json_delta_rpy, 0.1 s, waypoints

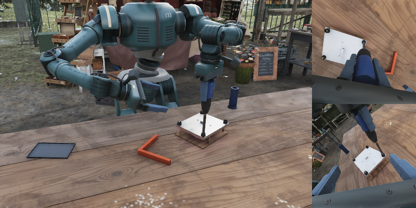R 503 -123 209, 0 95 -31, 94 -11 -32, 110. L 554 36 214, 0 0 -100, 47 -88 0, 34. Base. Camera 1282 -423 557, -86 31 -41, 34 94 0

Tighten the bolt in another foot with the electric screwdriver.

{"right": {"position": {"x": 0.1, "y": -0.8, "z": 0.0}}, "left": {"position": {"x": 0.3, "y": 0.0, "z": -3.3}, "rotation": {"roll": -0.1, "pitch": -0.1, "yaw": 0.0}, "grip": 0.00}, "base": {"forward": -0.1, "left": -0.4, "turn_left": 0.0}}
